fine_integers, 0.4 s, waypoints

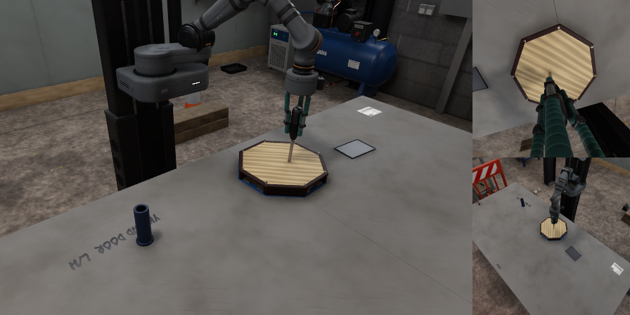R 505 263 172, -1 0 -100, 43 -90 0, 36. Base. Camera 1184 -618 715, -63 58 -52, 66 75 4
50483,26345,17189,-30606,-6968,86,3558,0,0,0

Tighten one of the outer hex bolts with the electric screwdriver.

50248,26164,16887,-30661,-6820,89,2633,-17,64,2
